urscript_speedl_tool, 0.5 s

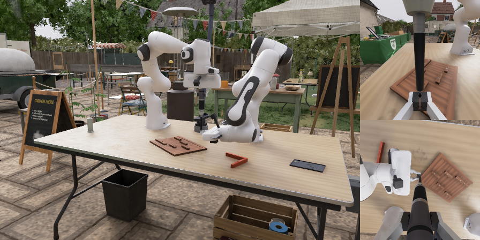R 117 178 1465, 0 100 -1, -93 1 36, 30. L 127 390 1459, -89 8 45, 45 0 89, 2. Camera 511, 0 21 98, 100 0 0

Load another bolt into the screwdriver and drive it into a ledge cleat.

speedl(in_tool([0.001, 0.002, 0.001, 0.00, 0.00, 0.69]), a=5) # right
rq_move(255) # right
speedl(in_tool([0.000, 0.000, 0.000, 0.00, 0.00, 0.00]), a=5) # left
rq_move(255) # left
